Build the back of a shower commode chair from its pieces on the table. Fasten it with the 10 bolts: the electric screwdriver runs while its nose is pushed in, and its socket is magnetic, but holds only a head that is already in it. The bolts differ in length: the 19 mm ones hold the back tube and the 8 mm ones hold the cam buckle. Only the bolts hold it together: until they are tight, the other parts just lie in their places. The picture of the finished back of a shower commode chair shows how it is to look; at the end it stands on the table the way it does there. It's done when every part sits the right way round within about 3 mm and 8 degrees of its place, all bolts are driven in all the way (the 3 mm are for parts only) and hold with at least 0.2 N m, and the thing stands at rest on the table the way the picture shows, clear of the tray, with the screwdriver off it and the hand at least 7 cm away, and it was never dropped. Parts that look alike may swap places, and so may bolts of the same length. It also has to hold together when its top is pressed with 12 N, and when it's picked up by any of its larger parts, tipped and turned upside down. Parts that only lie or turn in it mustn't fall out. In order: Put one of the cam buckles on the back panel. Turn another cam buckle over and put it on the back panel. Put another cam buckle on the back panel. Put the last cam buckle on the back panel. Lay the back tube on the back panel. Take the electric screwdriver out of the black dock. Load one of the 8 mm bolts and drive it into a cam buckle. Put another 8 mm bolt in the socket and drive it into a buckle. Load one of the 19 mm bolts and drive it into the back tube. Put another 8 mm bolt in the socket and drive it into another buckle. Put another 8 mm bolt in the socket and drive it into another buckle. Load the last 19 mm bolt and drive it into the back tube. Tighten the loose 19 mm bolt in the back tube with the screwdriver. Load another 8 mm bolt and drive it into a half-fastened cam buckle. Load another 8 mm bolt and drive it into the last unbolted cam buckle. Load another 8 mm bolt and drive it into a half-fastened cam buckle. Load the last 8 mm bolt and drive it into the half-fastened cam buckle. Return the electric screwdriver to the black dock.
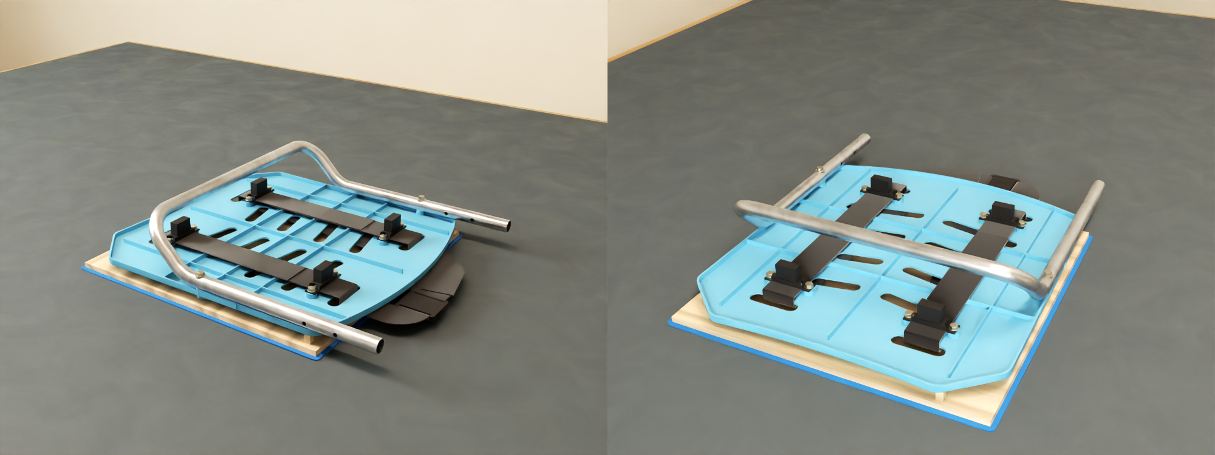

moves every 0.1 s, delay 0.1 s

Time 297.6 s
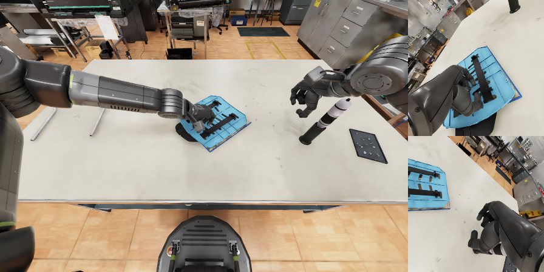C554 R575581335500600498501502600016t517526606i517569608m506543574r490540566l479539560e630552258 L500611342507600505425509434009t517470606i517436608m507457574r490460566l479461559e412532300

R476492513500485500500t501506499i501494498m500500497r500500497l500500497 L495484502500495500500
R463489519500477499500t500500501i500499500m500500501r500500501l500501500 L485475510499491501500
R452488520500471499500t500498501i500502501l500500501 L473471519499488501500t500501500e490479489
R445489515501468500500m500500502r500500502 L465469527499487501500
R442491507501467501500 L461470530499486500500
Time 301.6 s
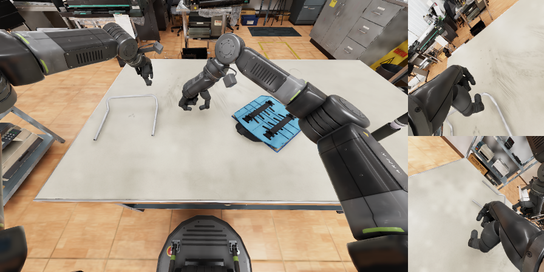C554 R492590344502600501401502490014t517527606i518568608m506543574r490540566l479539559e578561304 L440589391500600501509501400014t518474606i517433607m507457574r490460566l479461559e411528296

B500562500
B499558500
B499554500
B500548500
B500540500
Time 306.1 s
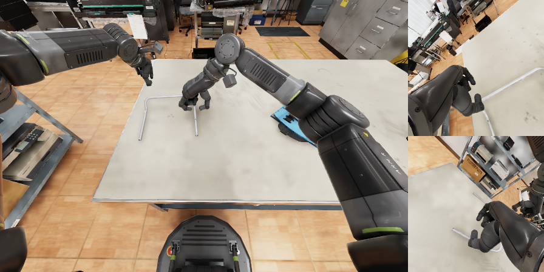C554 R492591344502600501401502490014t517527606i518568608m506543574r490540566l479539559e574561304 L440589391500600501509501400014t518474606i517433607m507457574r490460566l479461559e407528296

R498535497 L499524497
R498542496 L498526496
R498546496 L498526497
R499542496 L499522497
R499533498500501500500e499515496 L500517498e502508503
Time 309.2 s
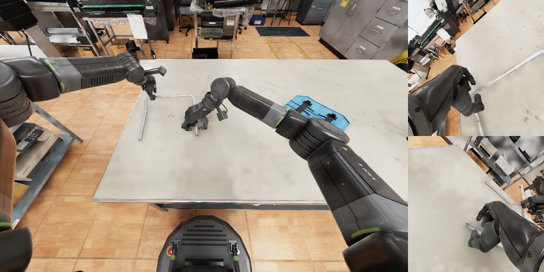C554 R491619343502600501401502490014t517527606i518568608m506543574r490540566l479539559e574575301 L439608390500600501509501400014t518474606i517433607m507457574r490460566l479461559e406536298

R502509500 L501509499
R501509500 L500509498
R501507499 L500506498
R501505499 L501505498
R501502499
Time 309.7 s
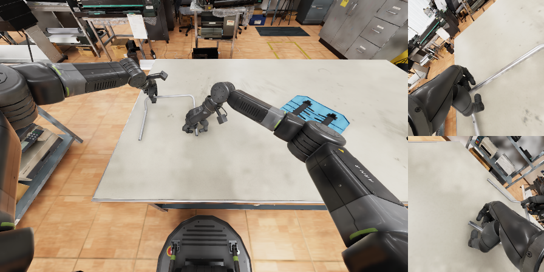C554 R491624343502600501401502490014t517527606i518568608m506543574r490540566l479539559e574578300 L439612389500600501509501400014t518474606i517433607m507457574r490460566l479461559e406538298

R501500499
hold
Rt500505500i500495500 Lt500495500i500504500
hold
Ri500495500 Li500504500
Ri501495500 Lt500498500i501505500
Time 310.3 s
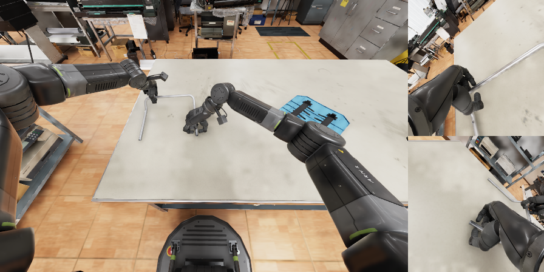C554 R491624343502600501401502490008t517531607i518564608m506543574r490540566l479539559e574578300 L439613389500600501509501400008t518470606i518436607m507457574r490460566l479461559e406538299

Ri501495500
Rt501502500i501495500 Lt500498500i501505500
Rt500503500i500495500 Lt500497500i500505500
Rt500504500i500495500 Lt500497500i500502500
Rt500499500i500497500 Lt500501500
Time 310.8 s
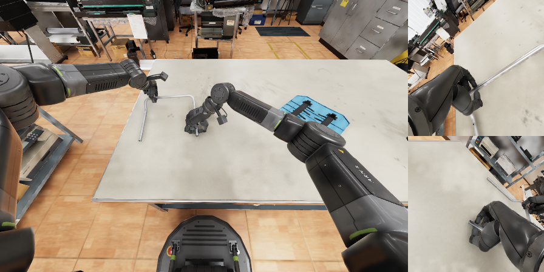C554 R491624343502600501401502490002t517533607i518556609m506543574r490540566l479539559e574578300 L439613389500600501509501400003t517467607i518442608m507457574r490460566l479461559e406538299

Rt501501498i501498498m500500499r500500499 Lt500499498i500503498m500500499r500499499
Rt501504497i501496496m500500497r500500497l500501498 Lt501497498i501505497m500500497r500500497l501500497
Ri501496497m500500497l501500497 Li501504498
Rt500505498m500500497r500500497l501501497 Lt501496499i501504499m500500497r500500497
Ri501495498m500500497r500500497l501501498 Lt500496499m500500497r500500497l501499497
Rt500504499m500500497r500500497l500500498 Li501505498m500500497r500500497
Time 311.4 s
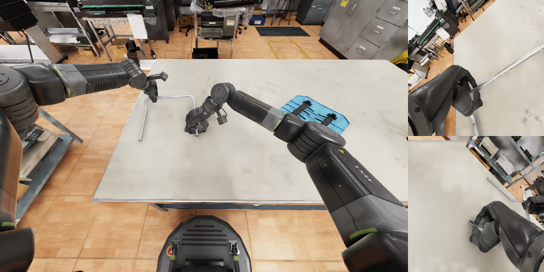C554 R491624343502600501401502490000t518534606i519556608m506543570r490540563l479540556e574578300 L439613389500600501509501400002t518466606i519443608m507457570r490460562l479461556e406538299

Rm500500497r500500497l500500498 Lm500500497r500500497l500500498
Rm500500497l500500498 Lt500496498m500500497r500499497l500500498
Rm500500497r500501497l500501498 Lm500500497
Rm500500497l500501498 Lm500500497l500499499
R501496499r500501498l500501498 L501496499r499499498l500499499
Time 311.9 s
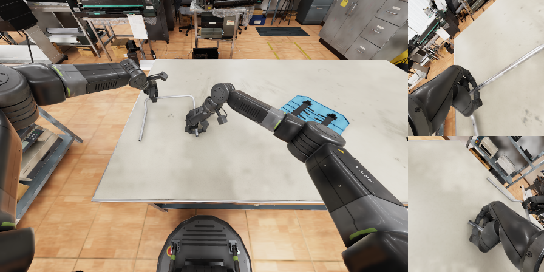C554 R491624343502600501401502490000t518534606i519556608m506543565r490541558l479541553e574578300 L439612389500600501509501400001t518466606i519443608m507456565r491459558l479460552e406538299

R501490499m500501498r500501498 L500490499m500499498
R501482499l500501499 L500481499l500499499
R500474499m500501499r500501499 L500473499m500499499r500498499
R500470498r500502499 L501469498l500499499
R500467499 L501466498
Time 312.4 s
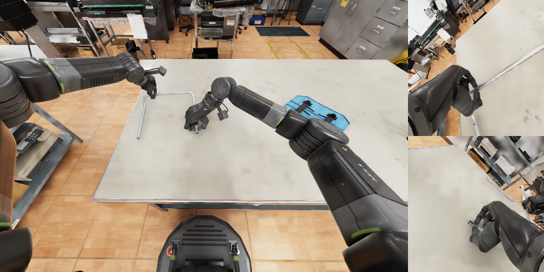C554 R491617343502600501401503490001t518534606i519556608m506545563r490542556l478542551e574576301 L439606389500600501509501400002t518466606i519443608m507455563r490458556l479459551e406536298

R501470499e501483504 L501470498
R501474499t500504498 L501474499
R501482499 L502482499
R501490499 L501490499
hold
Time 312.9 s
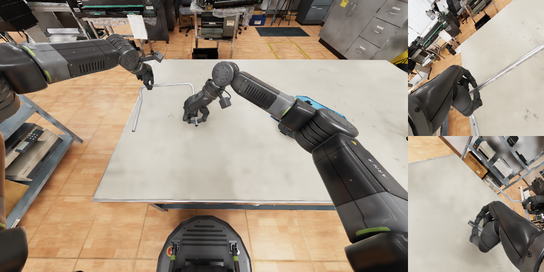C554 R491606343502600501401502490001t518534606i519556608m506545563r490543556l478542551e575569303 L439595389500600501509501400002t518466606i519443608m507455563r490457556l478458551e405531296

hold
hold
L501498499
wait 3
B500498499
B501488493
R501499499 B502474483
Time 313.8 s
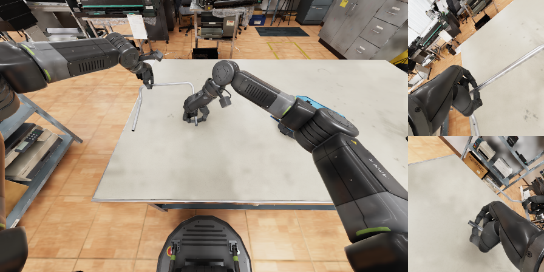C554 R492606343503600501401503490001t518534606i519556608m506545563r490543556l478542551e575569303 L439594389500600501509501400002t518466606i519443608m507455563r490457556l478458551e405531296

B503459474
B504448467
Lt501496499 B504441463
R500498499501500501500 B504440462
R498498498 B504445465
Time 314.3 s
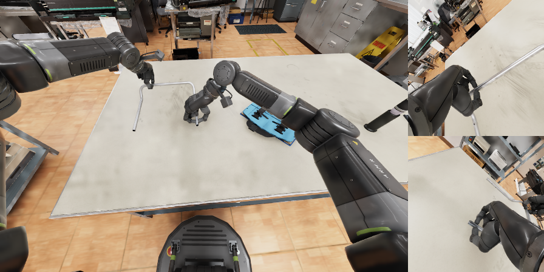C554 R492606343502600501401502490001t518534606i519556608m506545563r490543556l478542551e574569302 L439594389500600501509501400002t518466606i519443608m507455563r490457556l478458551e404531296

B503453470
B502465477
B501480487
B502490493
B504487491
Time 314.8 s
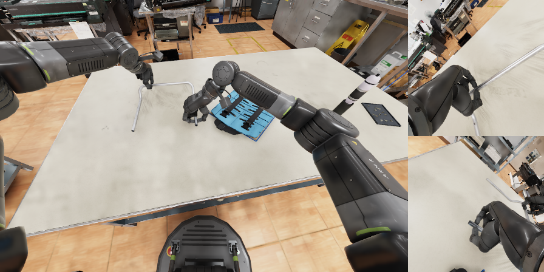C554 R490606343501600501401501490001t518534606i519556608m506545563r490543556l478542551e572569302 L438594389499600501509501400002t518465606i519443608m507455563r490457556l478458551e402531296

L498500499500500499500 B508473482
B512458472
B515447465
L507497500 B516441462
B515442463
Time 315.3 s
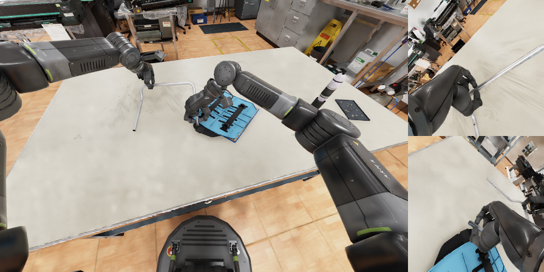C554 R493606344502600501401502490001t518534606i519556608m506545563r490543556l478542551e572569302 L440594390501600501509501400002t518466606i519443608m507455563r490457556l478458551e401531294

B514447466
B511457472
B508470480
B504486489
hold
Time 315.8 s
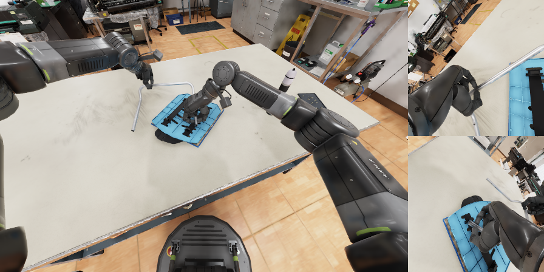C554 R491606343501600501401501490001t518534606i519556608m506545563r490543556l478542551e572569302 L438594389500600501509501400002t518466606i519443608m507455563r490457556l478458551e401531295

hold
hold
hold
hold
hold
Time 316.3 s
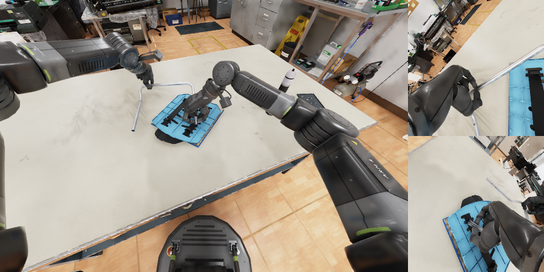C554 R491606343502600501401502490001t518534606i519556608m506545563r490543556l478542551e575569302 L439594389501600501509501400002t518466606i519443608m507455563r490457556l478458551e405531296

hold
hold
hold
hold
hold
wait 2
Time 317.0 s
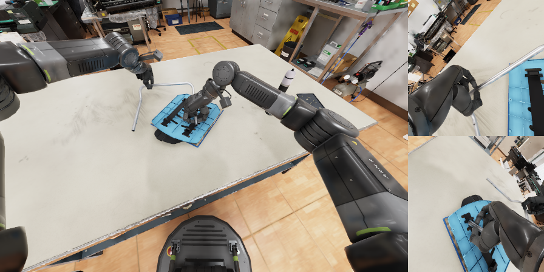C554 R491606343502600501401502490001t518534606i519556608m506545563r490543556l478542551e575569302 L439594389501600501509501400002t518466606i519443608m507455563r490457556l478458551e405531296

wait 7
R501499497500501500500 L503499499500501500500
R501500491500505500500 L510500500500505500500
R501502483500510500500 L519501500500510500500
R501504475500516500500 L529502500500516500500
R500504470500519500500 L536503499501519500500
R498502468500521500500 L540503498501521500500
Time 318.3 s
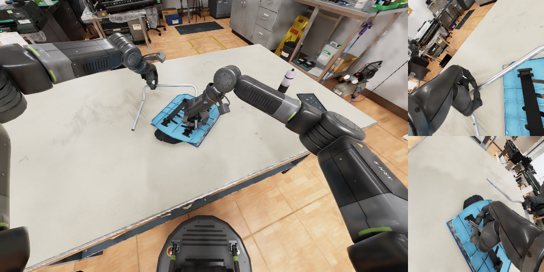C554 R491607337502600501400502505001t518534606i519556608m506545563r490543556l478542551e582571300 L446595390501600501494501400002t518466606i519443608m507455563r490457556l478458551e407534298

R497501469500521500500 L541501497500521500500e515508509
R495501471500522500500 L541500496500521500500
R495503473500521500500e505501497 L541501494500521500500
R494506477500520501500 L538504493501520500500
R494510480500517501500 L532509493501517500500
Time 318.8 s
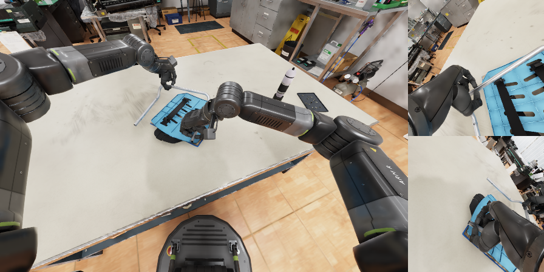C555 R489608324503600501406502535001t518534606i519556608m506545563r490543556l478542551e586571298 L463596389501600500464501407002t518466606i519443608m507455563r490457556l478458551e412536301

R496515488 L520516495501510500500
R498516495500504500500 L508518498500504500500
R500515499 L501515499
R500511499 L500510499
hold
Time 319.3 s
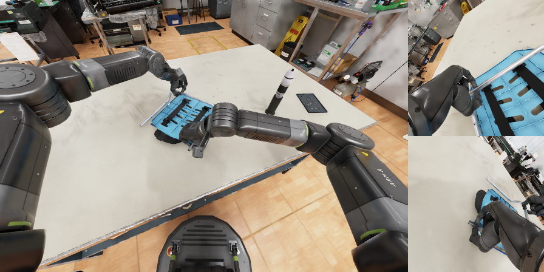C554 R488616320502600501413502549001t518534606i519556608m506545563r490543556l478542551e586577296 L471604387501600501450501413002t518466606i519443608m507455563r490457556l478458551e416543303

hold
L500499499
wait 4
Li500505497
hold
hold
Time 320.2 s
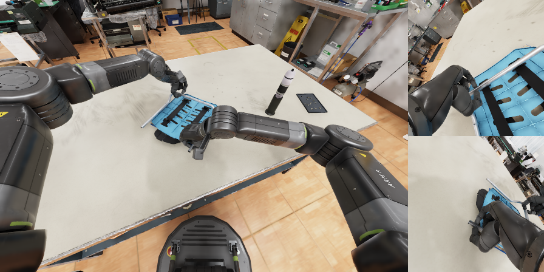C554 R488617320502600501413502549001t518534606i519556608m506545563r490543556l478542551e586577296 L471605387501600501450501413002t518466606i518443608m507455563r490457556l478458551e416543303

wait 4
Rt501503499
Lt501497499
hold
R499499499 L500500500
R497498500 L500503501
R496499500 L500505501
R498501500 L500504501
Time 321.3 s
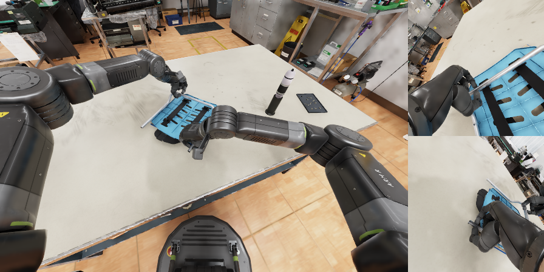C554 R487617320502600501413502549001t518534606i519556608m506545563r490543556l478542551e586577297 L471606388501600501450501413002t518466606i518443608m507455563r490457556l478458551e416544304

R500502499 L500503500l500500501
R500502499 L501502499m500500501r500500501
R500501499 Lt501497499r500501501
L501500499m500500502r500501501l501501501
Lr500501501
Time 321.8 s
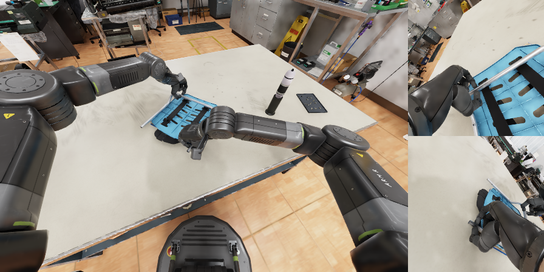C554 R486618320502600500413502549001t518534606i519556608m506545563r490543556l478542551e585578297 L471608388501600501450501413002t518466606i518443608m507455563r490457557l478458551e416545304

hold
Ll500500501
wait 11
R501499499 L500500498
R502499499 L500501498
R503498499t500503498
hold
R501499499 Lm500500499r500499499l500499499
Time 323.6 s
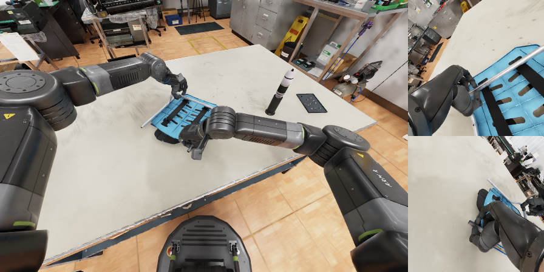C554 R487618320502600501413502549001t518534606i519556608m506545563r490543556l478542551e585577296 L471608388501600501450501413002t518466606i518443608m507455565r490458558l478459553e416545304

Li501506496
Rt500503499 Lt500497499
Lm500500499r500499499l501500499
hold
Ll500500499
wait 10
R501499498 L501500498
hold
L501500498
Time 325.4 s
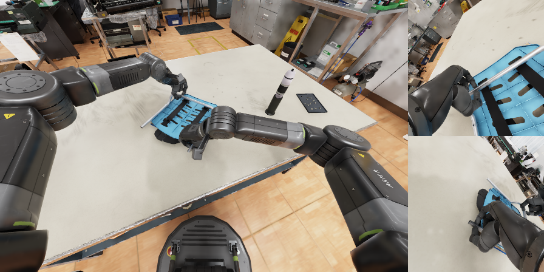C554 R487618320502600501413502549001t518534606i519556608m506545563r490543556l478542551e586577296 L471608388501600501450501413002t518466606i518443608m507455563r490457556l478458551e416545304

hold
hold
Ri501495497
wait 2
Rt500502499i500497498 Lt500498500i501504498
Rt500501500i500499500 Lt500499500i500501500
Rt500499500i500501500 Lt500501500i500499500
Rt500498500i500501500 Lt500502500i500498500
Rt500497500i500502499 Lt500503500i500498500
Rt500497501i500503500 Lt500503500i499497500
R501499499t500493502i499509500m500499503r500499502l500499501 Lt500507500i499492499m500501503r500501502l500501501
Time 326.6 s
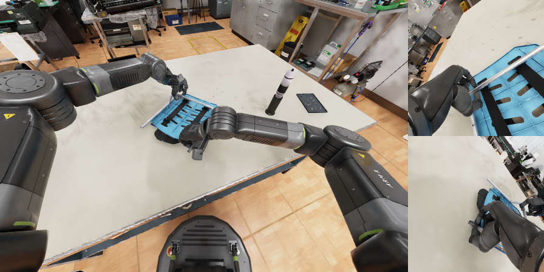C554 R487618320502600500413502549006t518531607i519558608m506545563r490543556l478542551e586577296 L472608388501600501450501413006t518469606i518441608m507455563r490457556l478458551e416545304

Rt499493501i498510500m500500506r500496503l500500503 Lt500508502i499491500m500501506r500502506l501503503
Rt499496500m500500506r500499505l500499503 Lt499506501m500500506r500501504l501502505
Rt499499499m500500506r500499504l501498506 Lt500501500m500500506r500503504
Rm500499505r500501505 Li500499500m499500505r500501504l500500502
Rm500499504l500500503 Lr500502503l500499503
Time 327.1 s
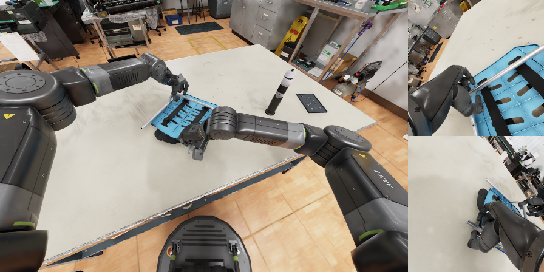C554 R487618320502600501413502549016t517525607i517568608m506544572r490541562l479539557e586578296 L472608388501600501450501413017t517476606i517432608m506456572r490460563l478461556e416545304

R500496499m500500502r500500502l500500502 L501496499t500499500m500500502r500500502
R500486499r500500502 L501486499r500500502l500500502
R500476499 L501476499l501501502e501487499
R500469499r500499502e499481507 L500469499
R501472499 L500471499
